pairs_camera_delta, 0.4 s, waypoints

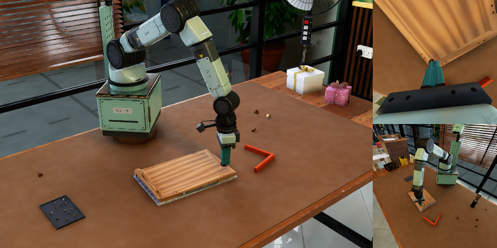R 139 130 1533, 2 89 45, -11 -44 89, 0. Camera 875, -2 -89 -45

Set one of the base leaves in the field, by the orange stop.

position x=+7 y=-1 z=-2 rotation rx=+0.4 ry=+15.8 rz=+8.0 grip=-1
